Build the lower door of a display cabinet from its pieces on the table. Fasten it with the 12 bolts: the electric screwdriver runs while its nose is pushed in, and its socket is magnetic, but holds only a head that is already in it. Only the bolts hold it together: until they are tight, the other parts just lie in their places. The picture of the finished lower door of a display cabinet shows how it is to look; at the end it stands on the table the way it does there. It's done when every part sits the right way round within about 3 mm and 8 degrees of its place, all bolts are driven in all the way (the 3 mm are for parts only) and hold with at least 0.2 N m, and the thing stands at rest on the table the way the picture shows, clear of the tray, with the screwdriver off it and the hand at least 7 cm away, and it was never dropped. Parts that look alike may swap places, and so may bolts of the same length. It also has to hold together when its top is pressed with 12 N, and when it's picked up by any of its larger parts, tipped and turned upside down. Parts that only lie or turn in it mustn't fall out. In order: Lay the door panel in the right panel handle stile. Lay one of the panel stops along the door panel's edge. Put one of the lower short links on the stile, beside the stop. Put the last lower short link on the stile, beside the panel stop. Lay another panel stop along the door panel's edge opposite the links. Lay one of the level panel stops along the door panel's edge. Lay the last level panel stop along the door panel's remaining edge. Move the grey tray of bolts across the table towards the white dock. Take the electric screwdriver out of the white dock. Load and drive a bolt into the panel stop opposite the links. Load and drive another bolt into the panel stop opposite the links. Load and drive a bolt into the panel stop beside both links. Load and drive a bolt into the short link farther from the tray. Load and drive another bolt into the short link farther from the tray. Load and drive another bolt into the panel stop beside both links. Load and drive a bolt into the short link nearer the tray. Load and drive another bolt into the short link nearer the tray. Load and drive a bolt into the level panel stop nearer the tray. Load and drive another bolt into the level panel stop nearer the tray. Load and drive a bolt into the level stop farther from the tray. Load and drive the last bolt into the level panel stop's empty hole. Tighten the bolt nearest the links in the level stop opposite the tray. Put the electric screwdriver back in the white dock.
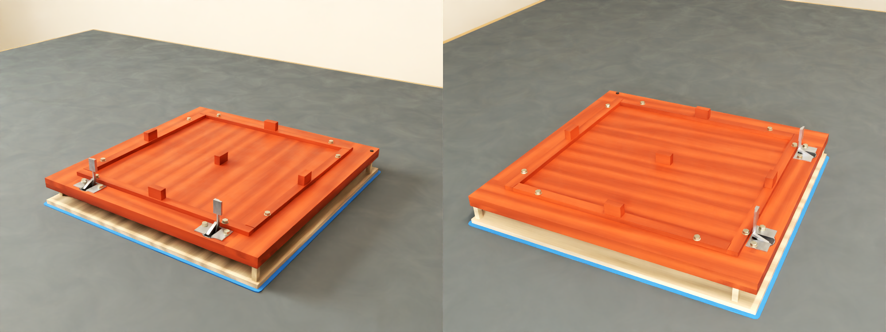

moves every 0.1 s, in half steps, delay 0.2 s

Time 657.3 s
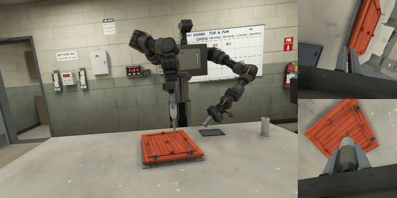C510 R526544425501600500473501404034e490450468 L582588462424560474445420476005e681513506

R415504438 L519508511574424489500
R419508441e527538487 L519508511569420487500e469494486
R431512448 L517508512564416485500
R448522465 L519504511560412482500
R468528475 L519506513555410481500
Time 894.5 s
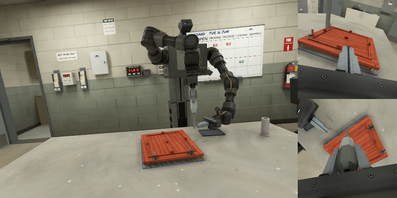C510 R559539440500600499472499404034e508446464 L568585455405507470470500595002e654532515

R535478561e520480504
R527482543
R516488524e515480504
hold
hold
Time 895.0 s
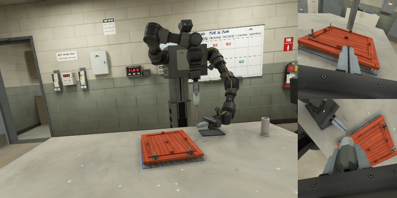C510 R568533455500600499473499404034e512442465 L568585455405507470470500595002e655532514

hold
hold
R501496502
hold
hold
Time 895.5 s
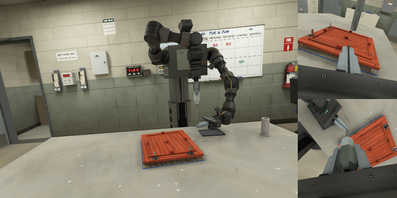C510 R569533455500600500472500404034e513441465 L568585455405507470470500595002e655532515

hold
hold
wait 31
R500502500
R500510500
R498520501
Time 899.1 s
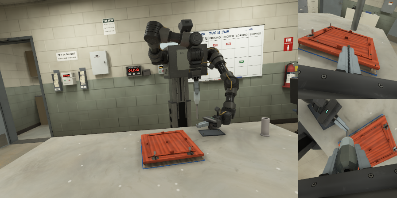C510 R569533455500600500472500404034e513441465 L568585455405507470470500595002e655532515

R498532501
R498534501
R500528500
R501516502 L500498500
R501510502
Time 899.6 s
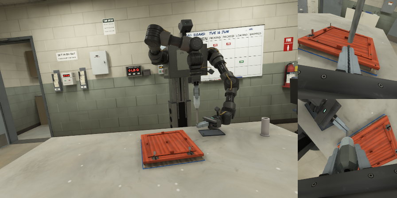C510 R568541455500600500472500404034e513447464 L568585455405507470470500595002e655532515

R499506503
R498508501
R498510501
R498510501
R499508503
